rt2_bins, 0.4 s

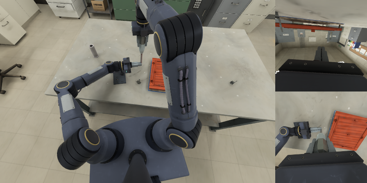R 559 -120 266, 0 0 -100, -2 -100 0, 34. L 560 -112 94, -2 -100 0, 100 -2 0, 1. Base. Camera 37 -10 689, 45 -7 -89, -16 -99 0

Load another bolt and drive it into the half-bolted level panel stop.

0 128 128 129 128 128 128 253 128 128 128 128 128 128 238 128 128 128
